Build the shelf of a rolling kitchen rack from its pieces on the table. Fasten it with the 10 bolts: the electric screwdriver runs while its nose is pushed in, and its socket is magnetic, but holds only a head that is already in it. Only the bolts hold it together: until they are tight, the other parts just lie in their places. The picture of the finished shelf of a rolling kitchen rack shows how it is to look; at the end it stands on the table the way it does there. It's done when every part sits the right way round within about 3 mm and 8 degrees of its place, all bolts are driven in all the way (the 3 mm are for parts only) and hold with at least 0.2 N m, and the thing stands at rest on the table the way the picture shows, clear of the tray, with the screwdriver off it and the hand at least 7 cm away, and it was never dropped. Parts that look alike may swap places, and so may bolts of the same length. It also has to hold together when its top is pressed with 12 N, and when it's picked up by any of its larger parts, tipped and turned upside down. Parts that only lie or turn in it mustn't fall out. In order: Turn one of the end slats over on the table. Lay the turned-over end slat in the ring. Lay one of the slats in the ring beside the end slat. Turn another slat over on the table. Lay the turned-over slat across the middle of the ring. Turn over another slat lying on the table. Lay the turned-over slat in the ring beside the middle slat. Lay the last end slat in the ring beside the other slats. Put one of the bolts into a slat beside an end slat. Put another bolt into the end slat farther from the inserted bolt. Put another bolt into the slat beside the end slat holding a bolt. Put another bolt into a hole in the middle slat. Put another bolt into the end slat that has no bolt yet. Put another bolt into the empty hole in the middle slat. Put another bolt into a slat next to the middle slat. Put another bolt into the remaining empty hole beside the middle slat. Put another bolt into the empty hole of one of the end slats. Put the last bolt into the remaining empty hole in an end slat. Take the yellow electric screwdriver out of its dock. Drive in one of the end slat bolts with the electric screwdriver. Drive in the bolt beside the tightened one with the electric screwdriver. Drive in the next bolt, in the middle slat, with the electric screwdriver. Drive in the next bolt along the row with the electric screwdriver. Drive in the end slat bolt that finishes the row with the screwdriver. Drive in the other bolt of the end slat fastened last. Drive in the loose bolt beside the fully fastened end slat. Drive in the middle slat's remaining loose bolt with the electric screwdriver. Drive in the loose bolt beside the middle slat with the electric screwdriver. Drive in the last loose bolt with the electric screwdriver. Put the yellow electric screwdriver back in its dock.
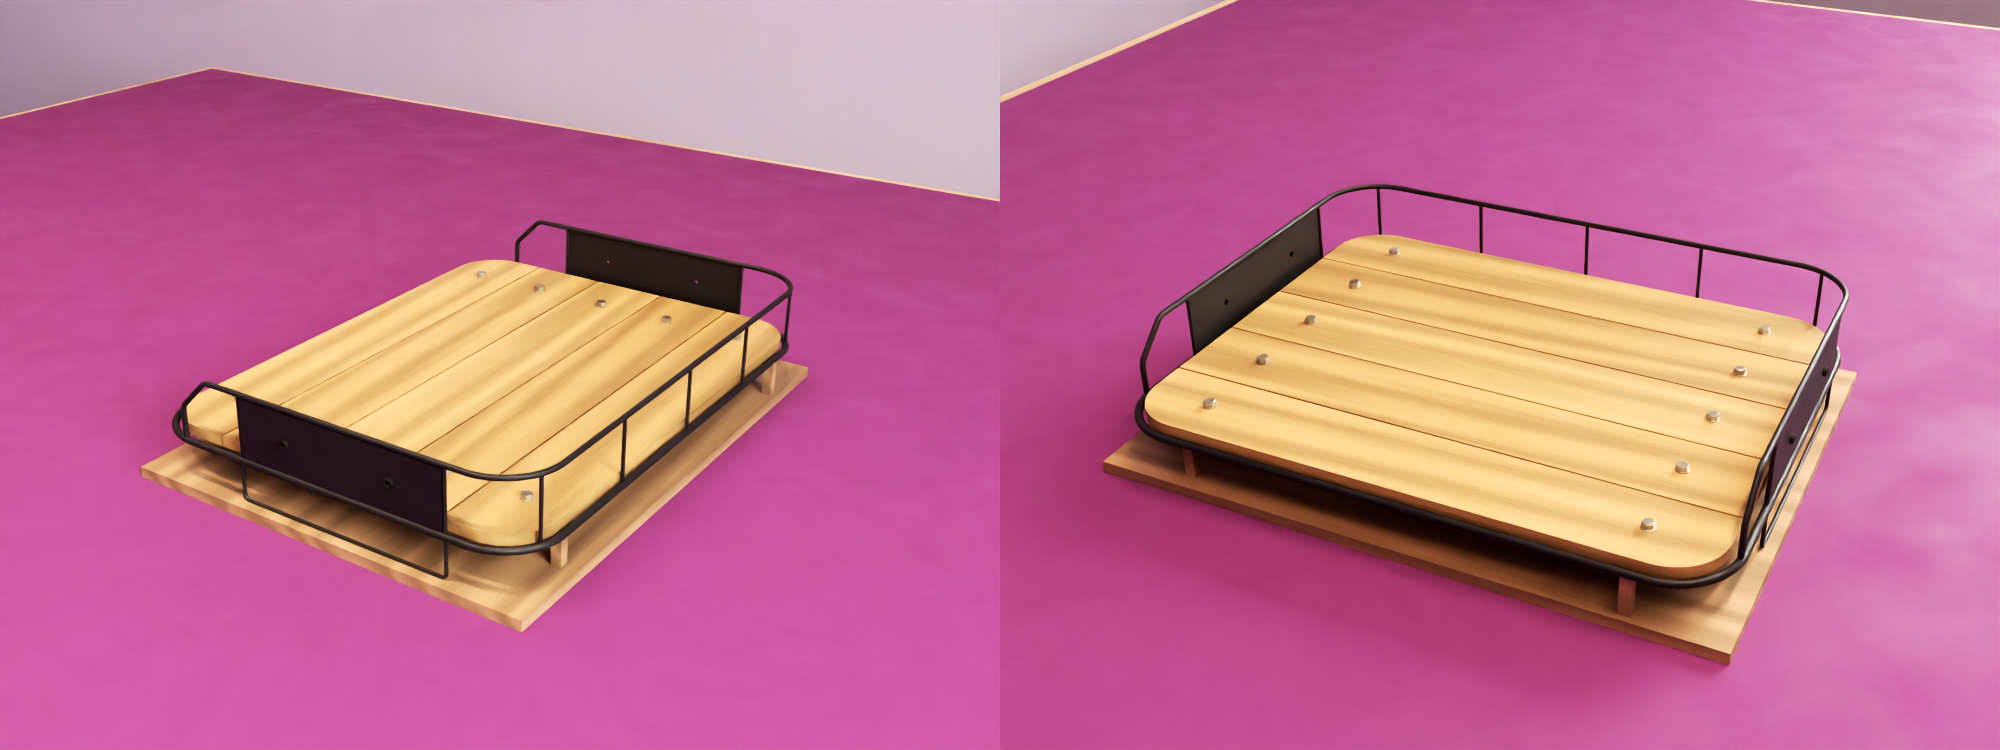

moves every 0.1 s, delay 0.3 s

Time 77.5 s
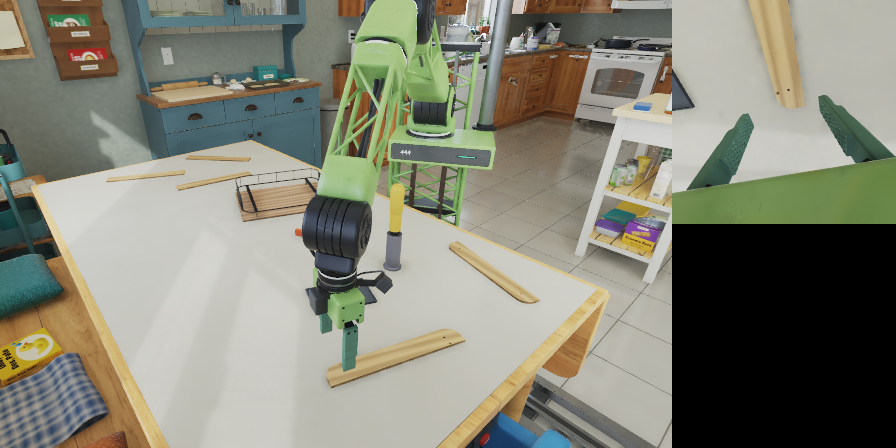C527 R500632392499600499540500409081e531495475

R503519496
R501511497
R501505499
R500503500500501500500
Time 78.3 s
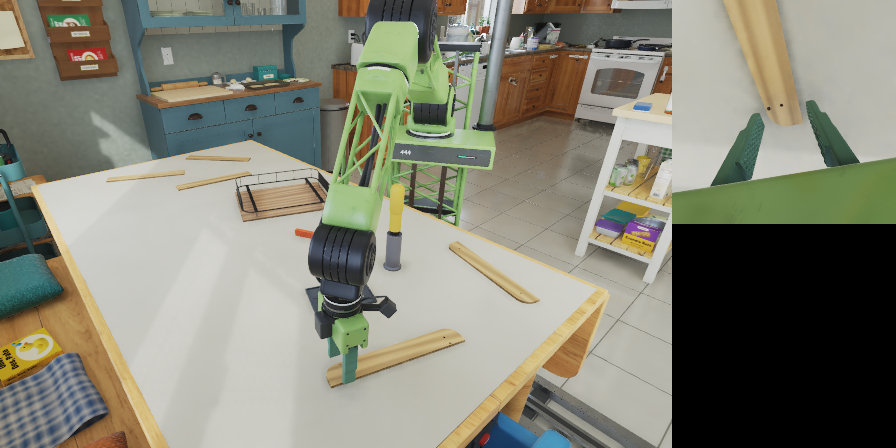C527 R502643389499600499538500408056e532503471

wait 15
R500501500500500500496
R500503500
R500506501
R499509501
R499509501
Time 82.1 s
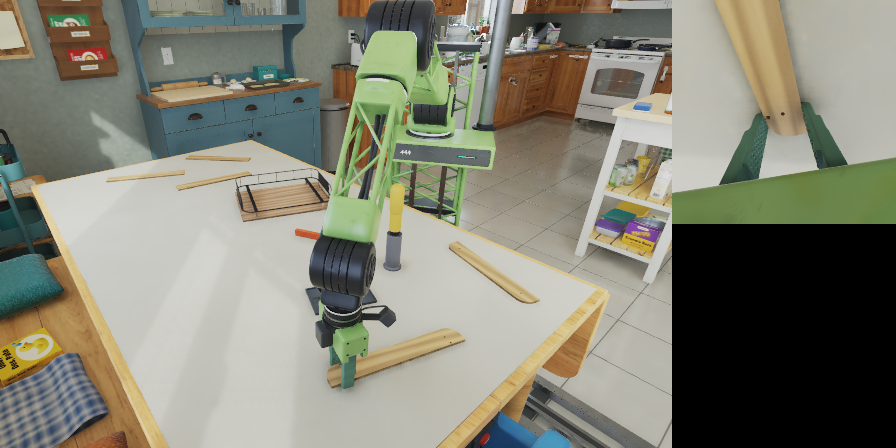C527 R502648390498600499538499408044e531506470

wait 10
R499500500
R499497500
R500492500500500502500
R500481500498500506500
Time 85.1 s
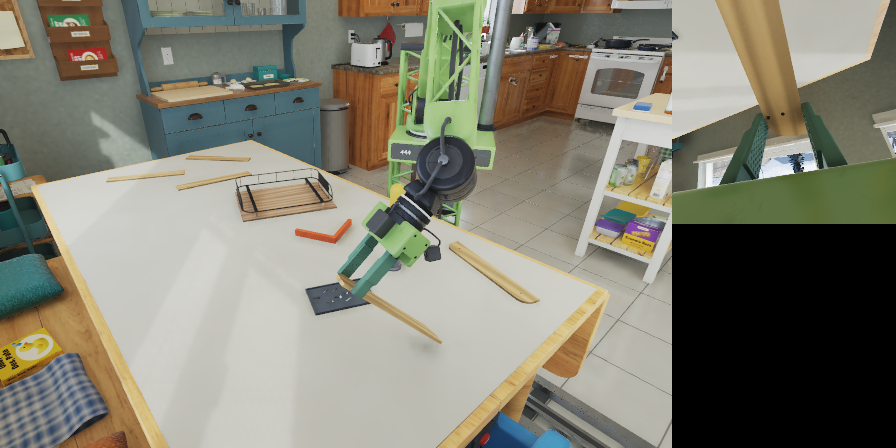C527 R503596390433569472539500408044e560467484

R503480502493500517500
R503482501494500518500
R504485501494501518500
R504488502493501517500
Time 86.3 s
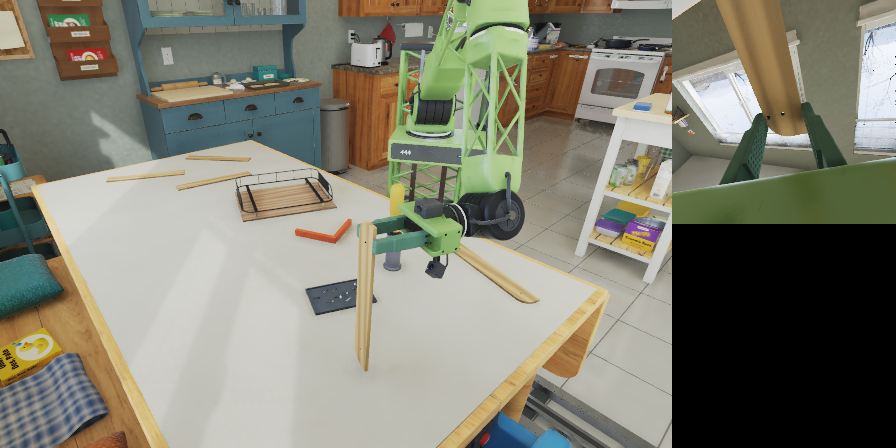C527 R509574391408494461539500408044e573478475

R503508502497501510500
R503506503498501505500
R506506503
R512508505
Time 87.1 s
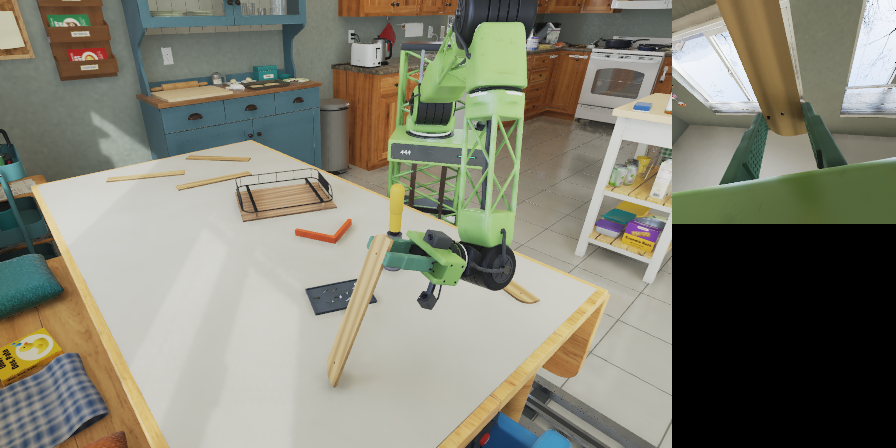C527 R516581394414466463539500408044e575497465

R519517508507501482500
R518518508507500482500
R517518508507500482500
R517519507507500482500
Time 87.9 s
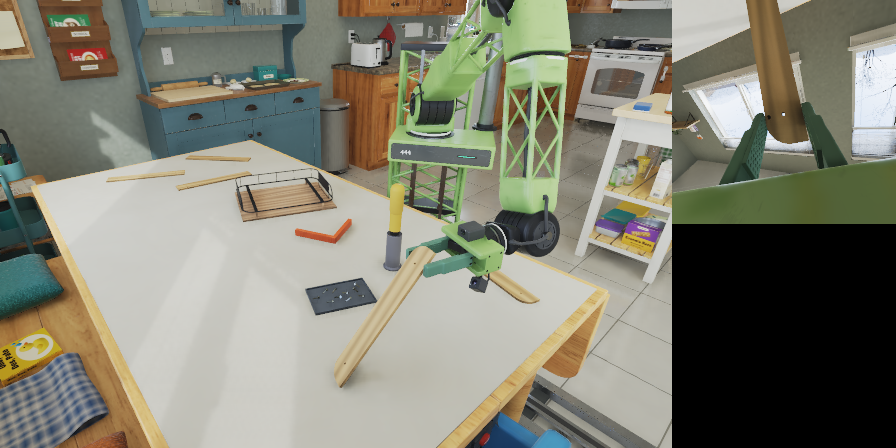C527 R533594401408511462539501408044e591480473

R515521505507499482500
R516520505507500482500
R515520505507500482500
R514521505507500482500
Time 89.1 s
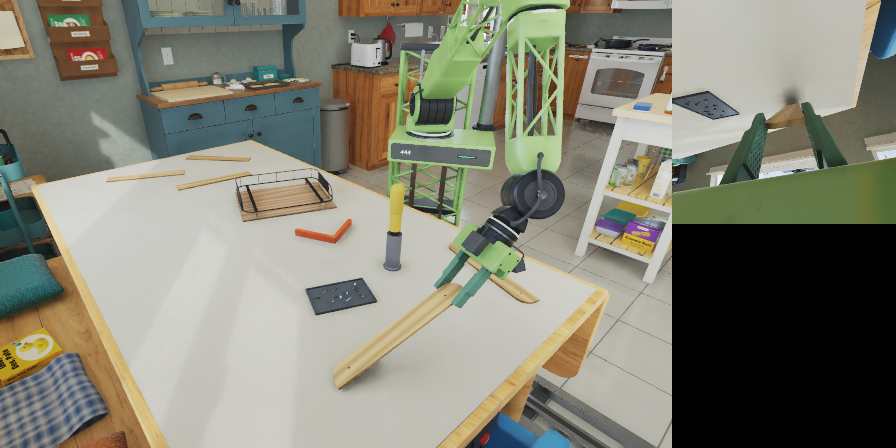C527 R551620409442577475539499408044e587469480

R506521503506500484500
R505519503506500485500
R504518503506500486500
R504519502506500486500
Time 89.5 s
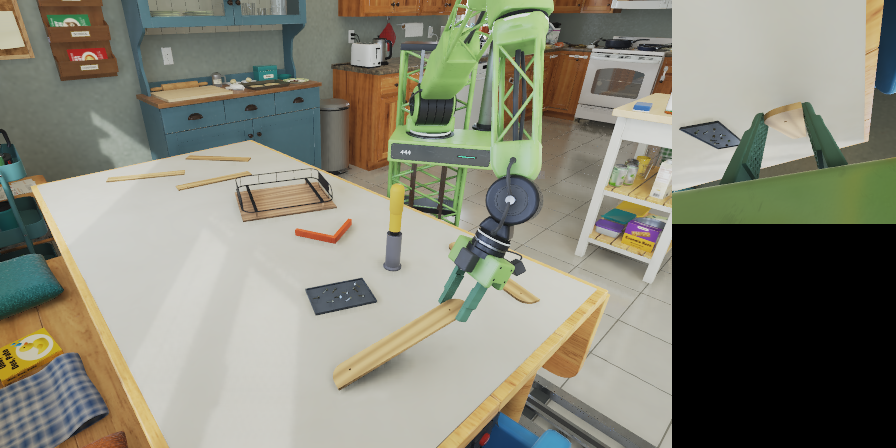C527 R556630410463591484538500408044e581472478

R503520503506500486500
R503521502505500486500
R503519502504500488500
R503516502503500492500
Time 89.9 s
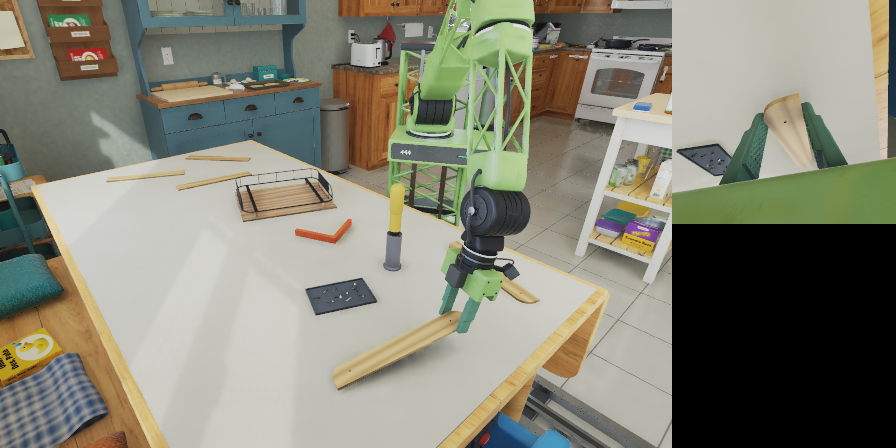C527 R558638411482598492538500408044e573476476

R501510502502500496500
R500506502
R500503501
hold
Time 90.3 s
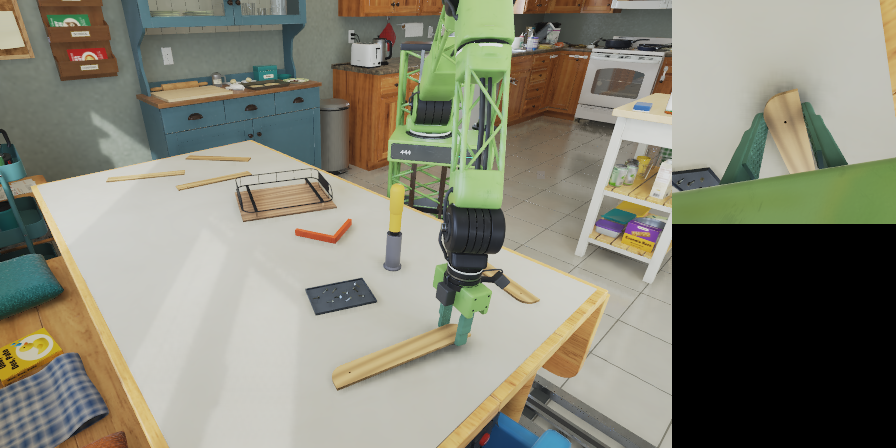C527 R559646412497600498538499408044e567483472

hold
hold
hold
hold
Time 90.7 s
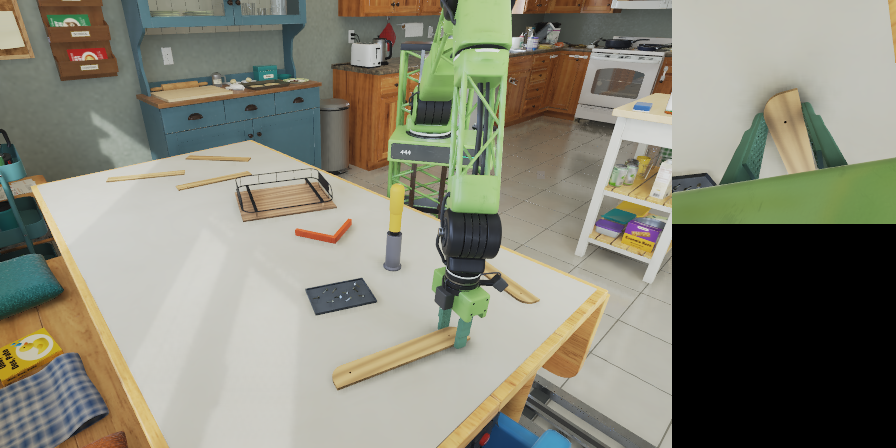C527 R559647412498600499539499408044e567484472

hold
hold
R500501500500500499514
R500501500500500499508
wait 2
R500499500
R500498500
R500496500
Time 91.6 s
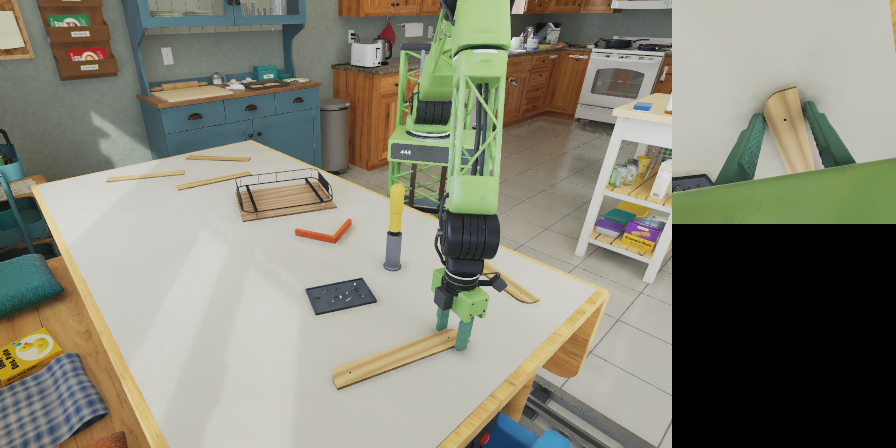C527 R559648412499600499539499408052e566485472

R500494500
R500493500
R501494500
R500495500
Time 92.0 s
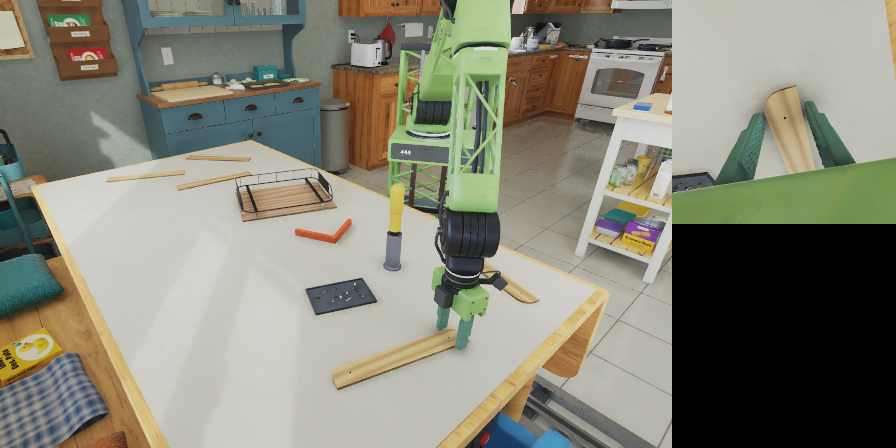C527 R559646412499600499539499408052e566484472

R495492498
R489487496500500500503
R479482492
R470480489500500500504
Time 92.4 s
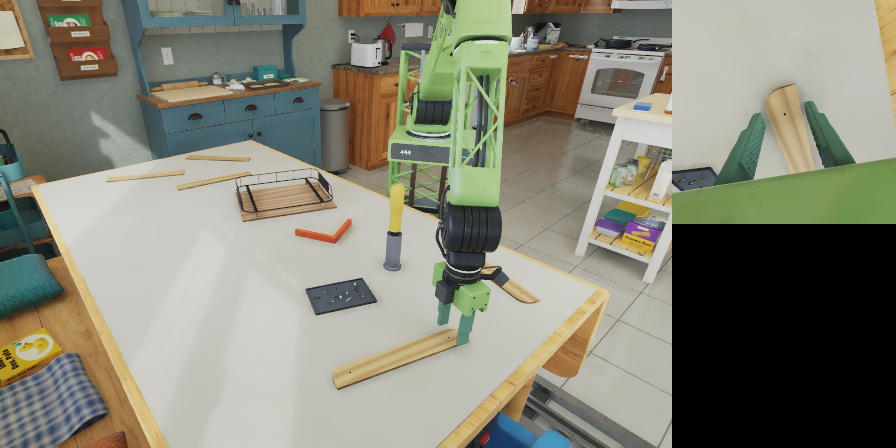C527 R559644412499600499539499408052e567482473

R462483486
R460488484
R458494483
R458498484
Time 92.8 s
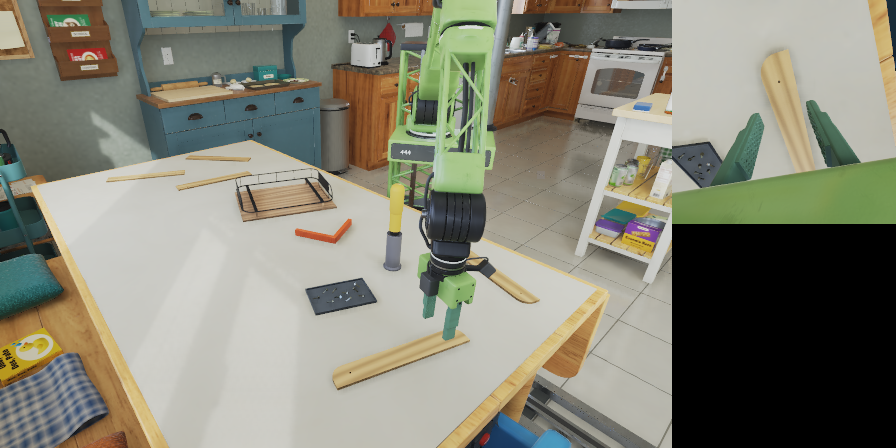C527 R548636408499600499538499408056e561479476

R458503485
R459508485
R461514485
R465517486
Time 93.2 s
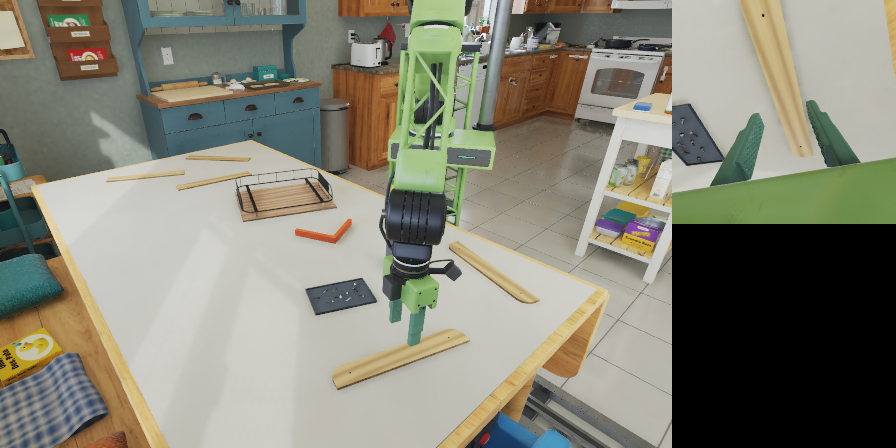C527 R530633401499600499539499408056e550482476

R474517489
R484513492
R493507496
hold
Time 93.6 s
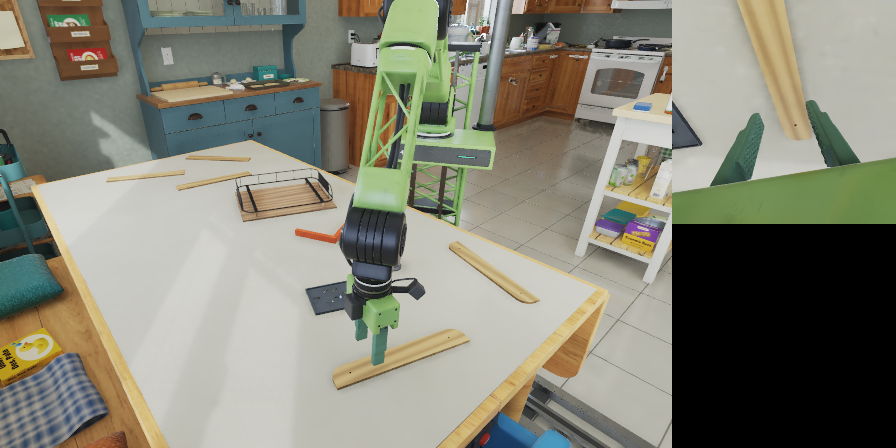C527 R513640394499600499538500408056e538495473

R500501500
hold
hold
hold
hold
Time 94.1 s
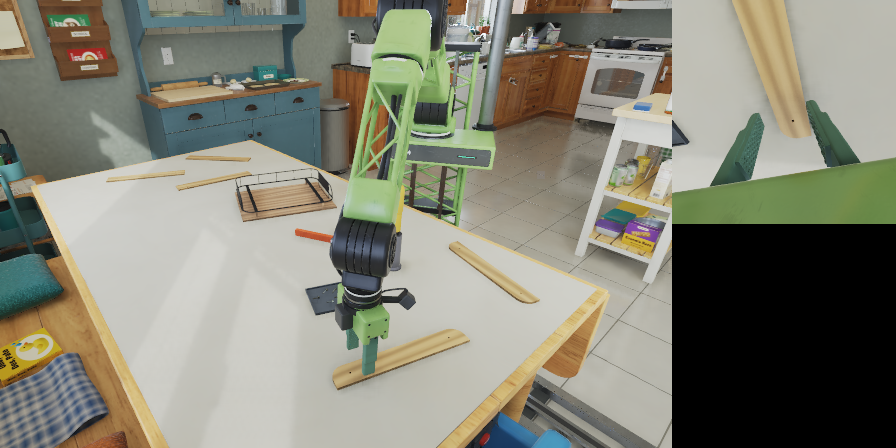C527 R511642393499600499538499408056e537497472

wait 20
R500500499500500500496
R500502498
R500506497
R500509496500499500500
R500510496
R500508498500499500500
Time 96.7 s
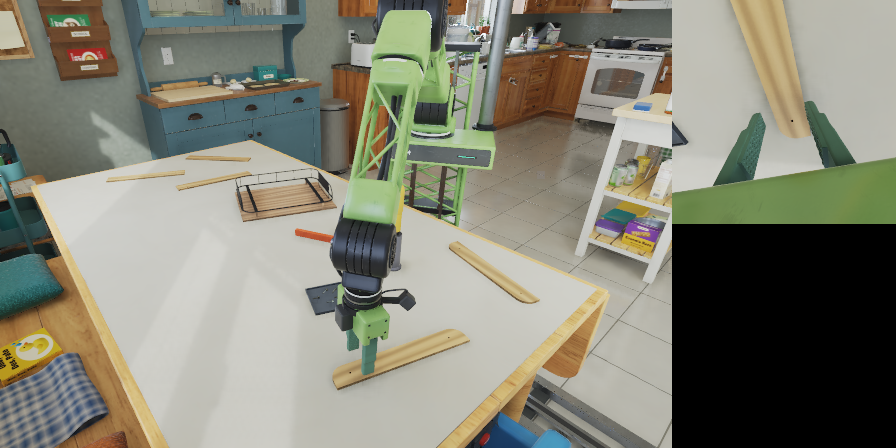C527 R511642393499600499538499408053e537498472

R499506499
R499504500
hold
R500501500
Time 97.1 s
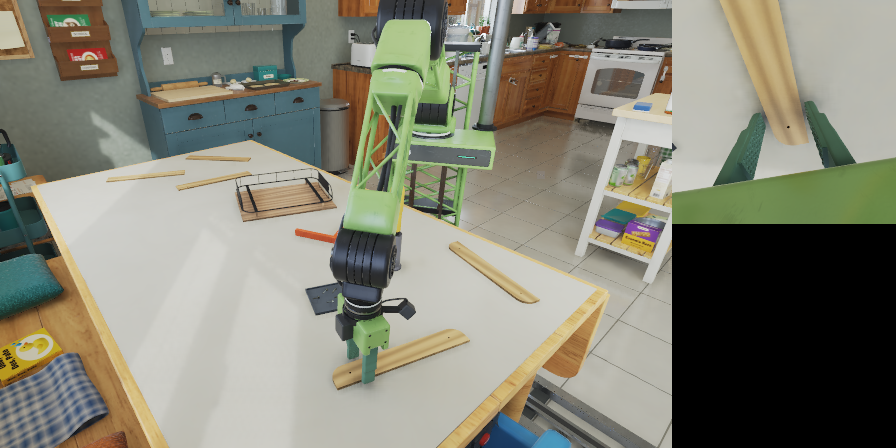C527 R511646392499600499540500408052e537502470

R500500500500500500460
R500500500500500500460
R500500500500500500460
R500500500500500500490
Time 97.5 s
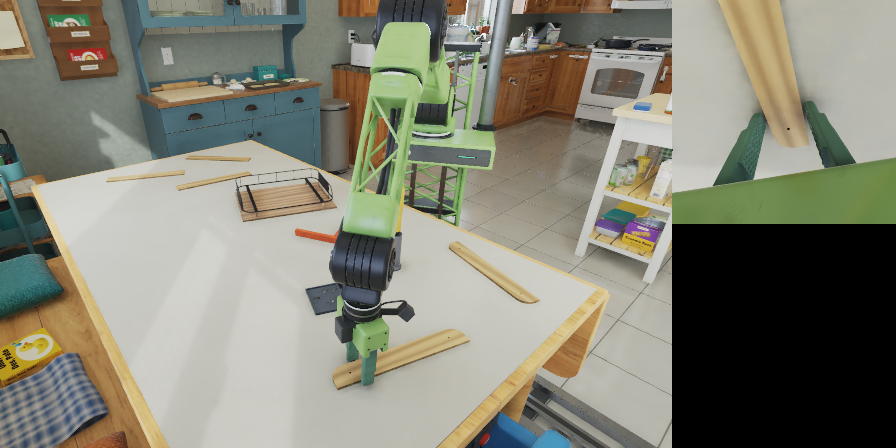C527 R511647391499600499540499408052e536502470

R500500500500500500490
R500500500500500500490
hold
hold
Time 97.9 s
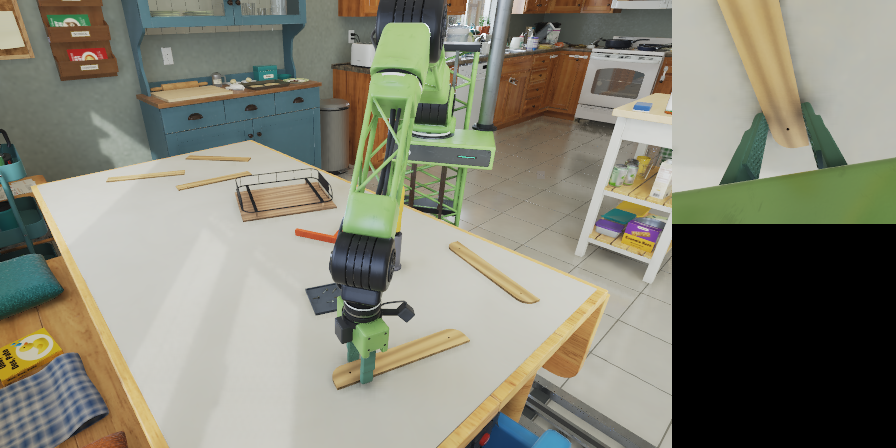C527 R511648391499600499540499408044e536502470

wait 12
R500499500
R501497500
R501492500
R500483500
R500475500
R500468500
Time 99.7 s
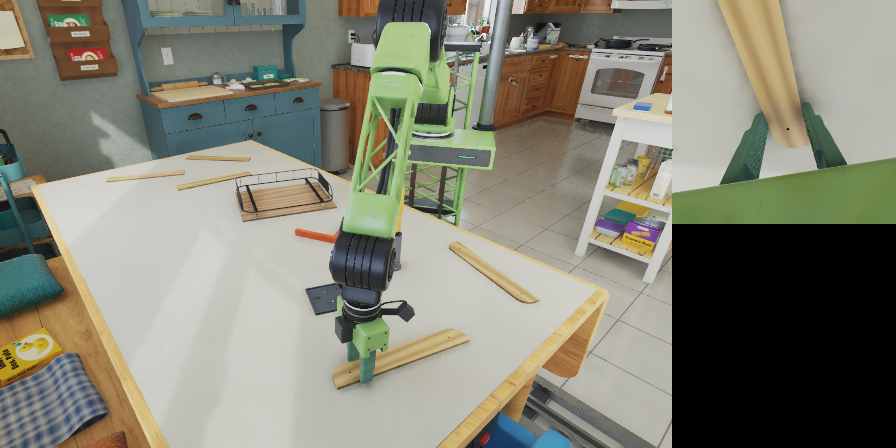C527 R511647391499600499540499408044e536502470

R500469500
R500476500
R500482500
R500484500
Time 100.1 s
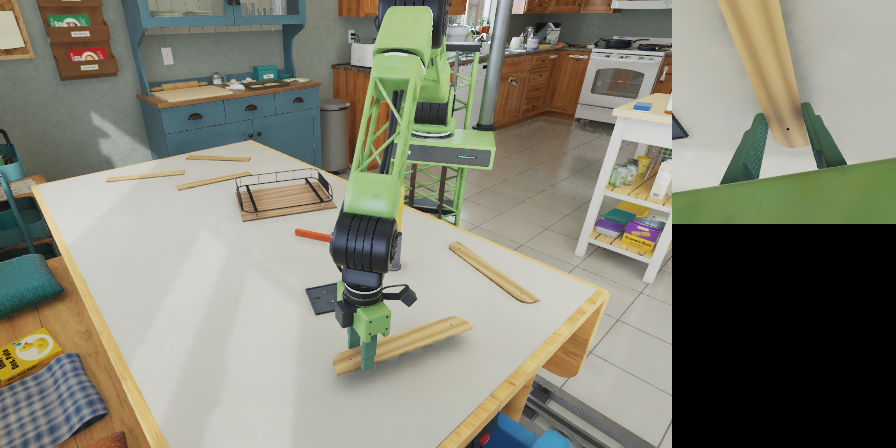C527 R511637391499600499540499408044e537495473

R500477500
R500468499
R500461500
R500457499
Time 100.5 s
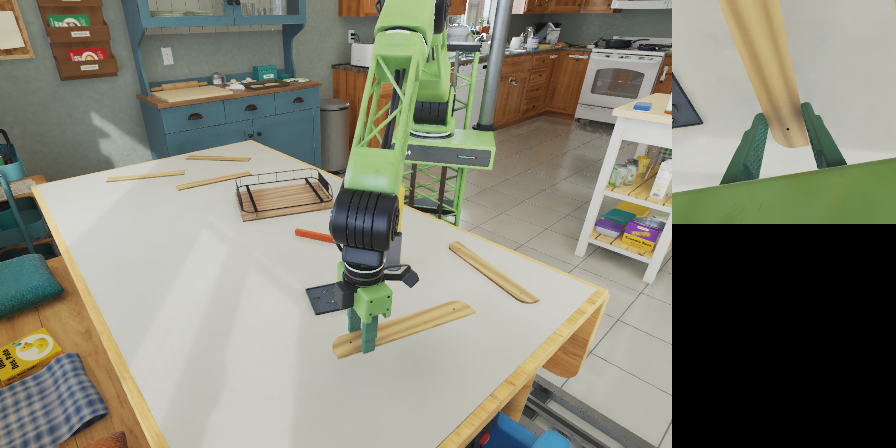C527 R511628392499600499540500408044e538489475

R500455499
R500455499
R500457500
R499459499
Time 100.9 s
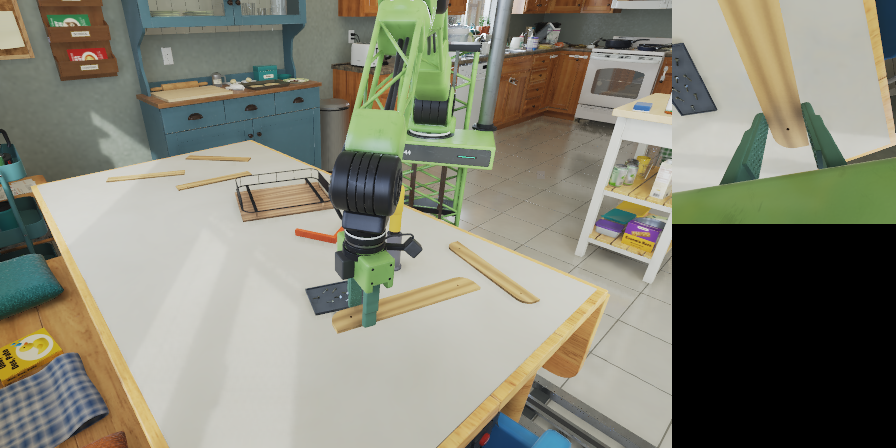C527 R511612391499600499540499408044e540480480

R499464499
R499472500
R500483501
R500493500
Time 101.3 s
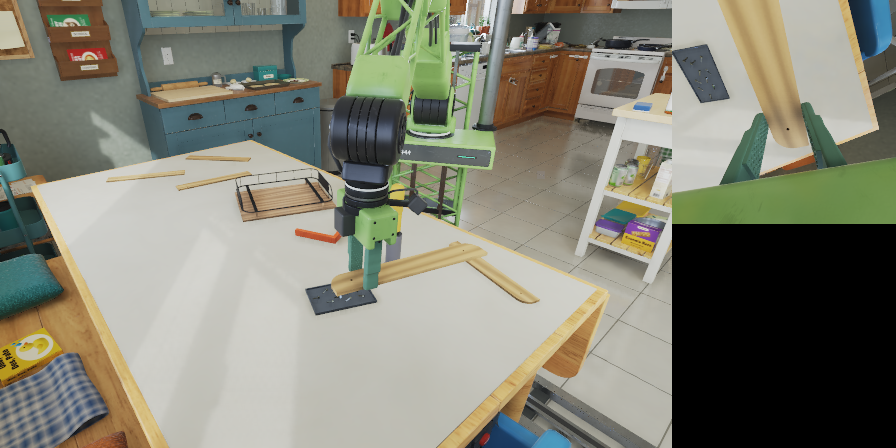C527 R511591391499600499540499408044e542469487

hold
hold
hold
hold
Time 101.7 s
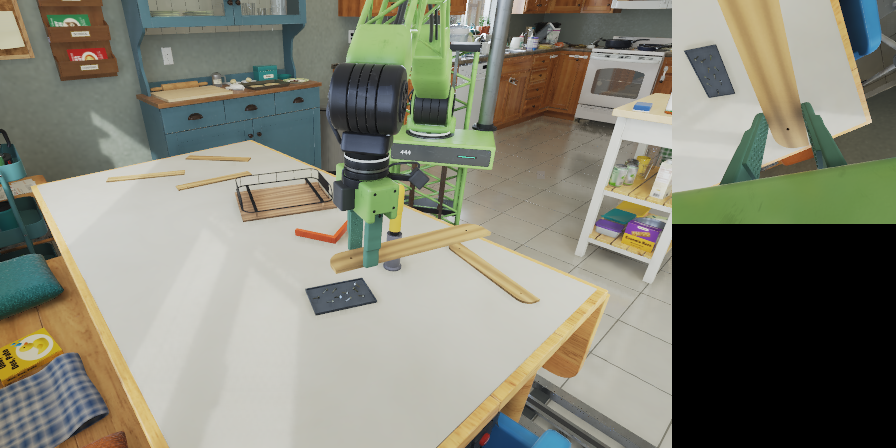C527 R511585391499600499539500408044e542467488

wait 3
B498498500
B495493500
B491487501
B488481501
B485476502
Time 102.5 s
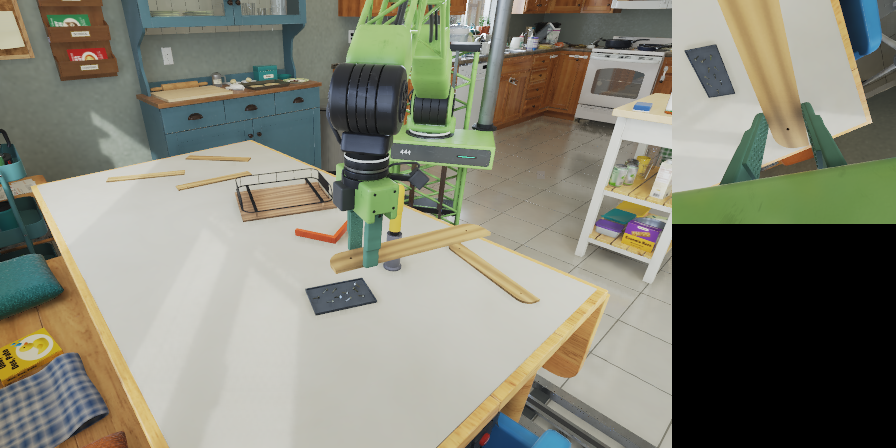C527 R510585392499600499539500408044e542467489

B481472502
B478467502
B475463502
B472459503
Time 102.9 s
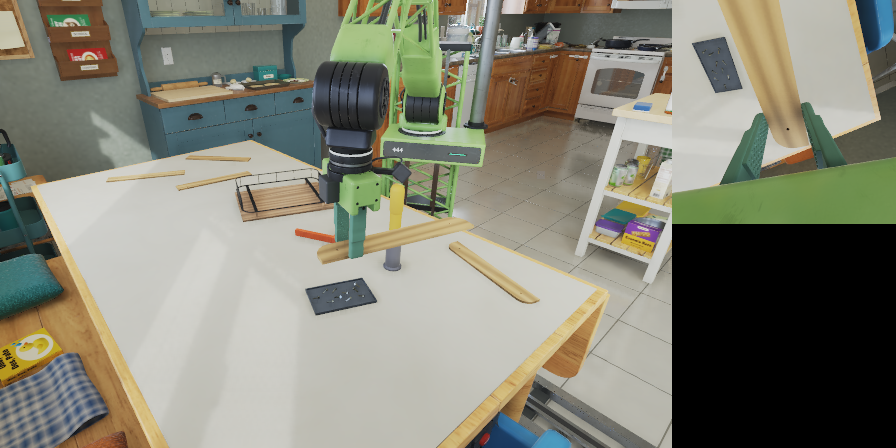C527 R504585399499600499540500408044e537467495

B470455503
B467451503
B465449503
B463446504
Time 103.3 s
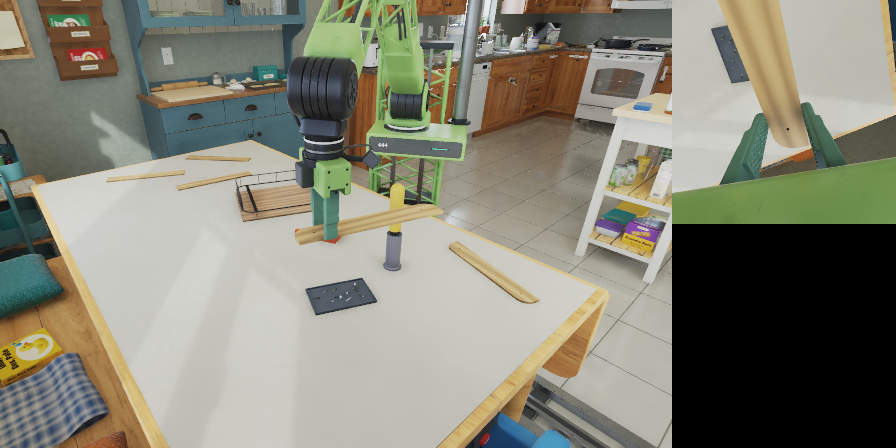C527 R494585414499600499541500409044e526467510

B462444504
B460442504
B459441504
B459441504
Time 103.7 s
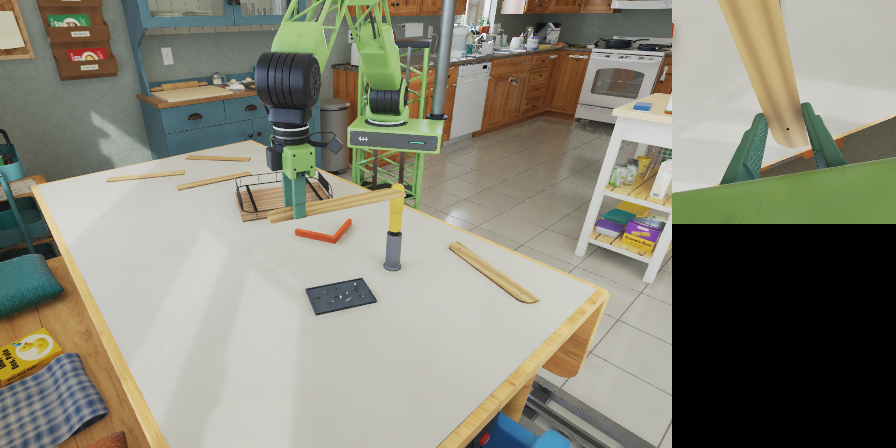C527 R479585435499600499542500409044e510467530

B458441504
B458441504
B458441504
B459442503
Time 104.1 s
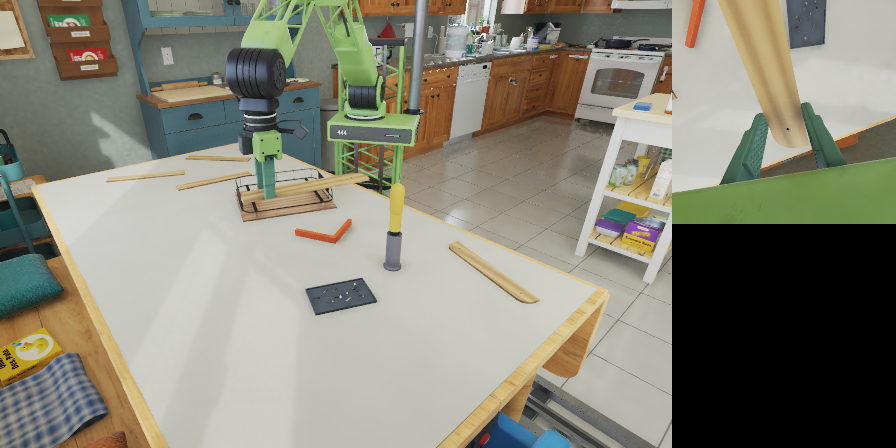C527 R461585458499600499543500410044e492467553

B460444503
B460446503
B462448504
B465451504
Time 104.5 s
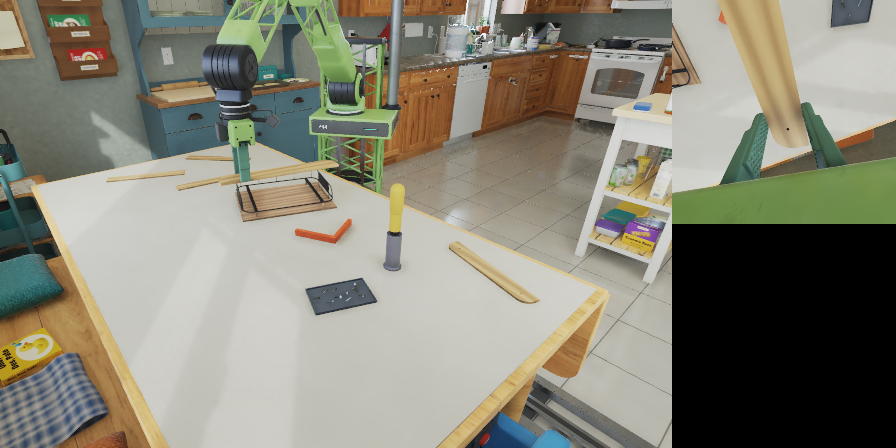C527 R444585481499600499544500410044e473467577

B467455503
B469459503
B472462502
B475466502
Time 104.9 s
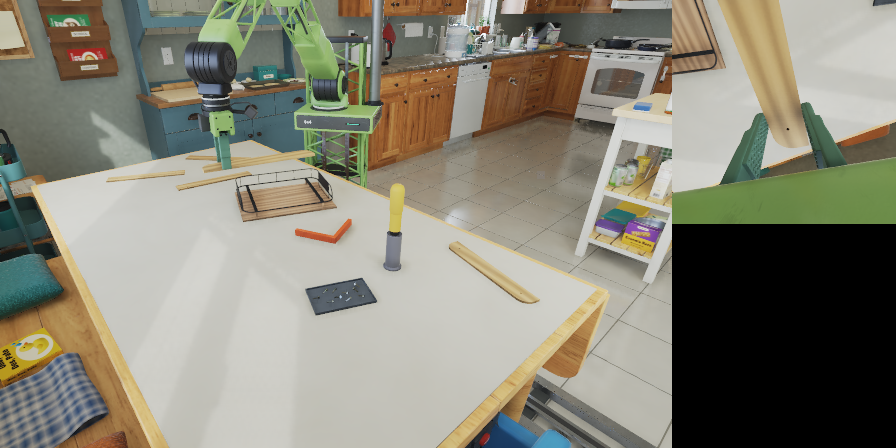C527 R429585502499600499545500410044e457467598

B478471502
B481476502
B485480501
B489485501
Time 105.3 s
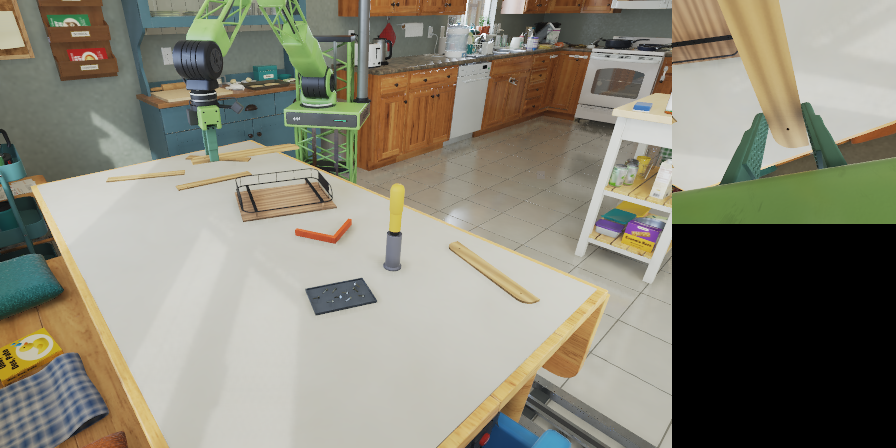C527 R418585517499600499545500411044e445467614

B492490501
hold
hold
hold
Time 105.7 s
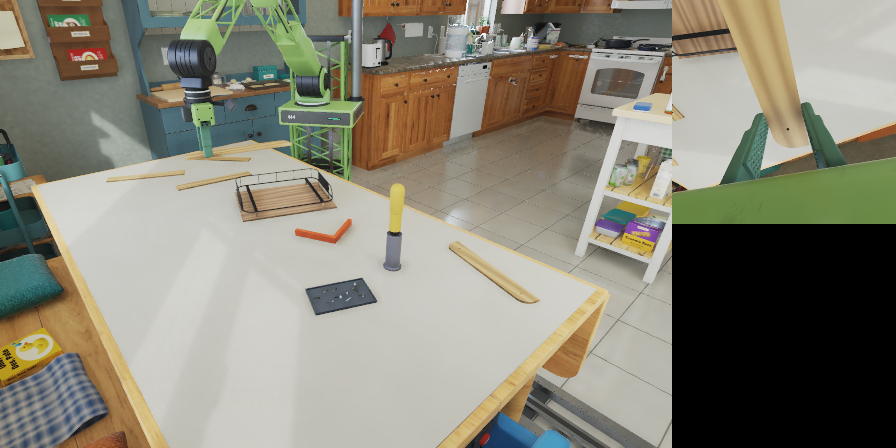C527 R412585524499600499545500411044e438467623

hold
hold
hold
hold
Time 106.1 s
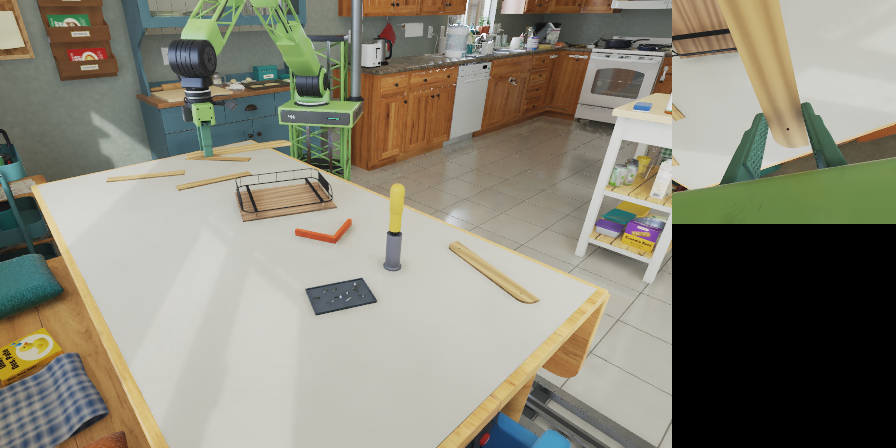C527 R412585524499600499546500411044e437467623

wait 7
R500501502
R501504508
R503508517501501501500
R506513530502502502500
R508517539502503503500
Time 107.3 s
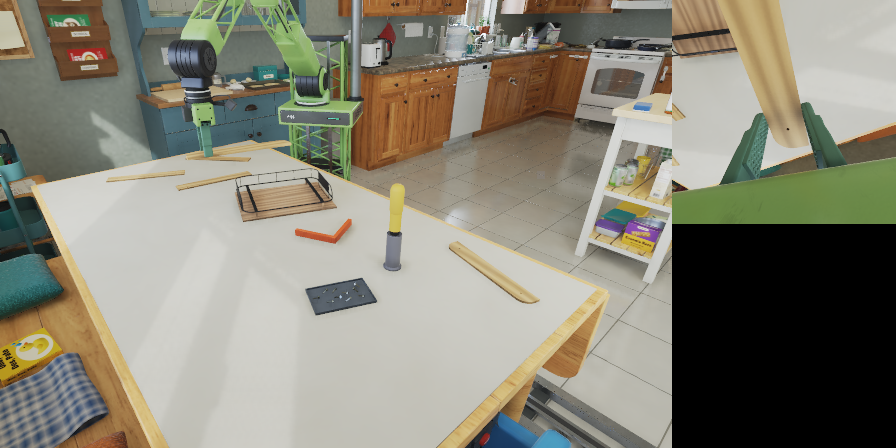C527 R412585525499600499546500411044e437467624

R508519543503502503500
R508519544503502502500
R508521543503502501500
R508520543503502501500
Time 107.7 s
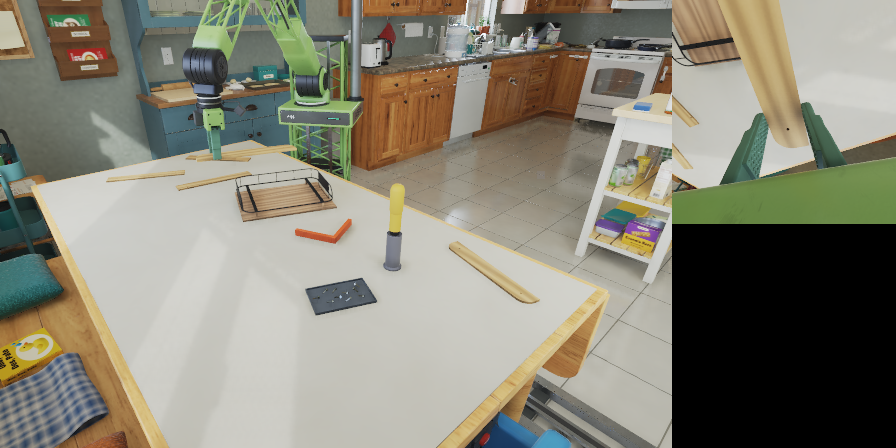C527 R415592539495600501543503410044e439461628

R508522544503501502500
R508522545502501501500
R507521544502501501500
R507521543
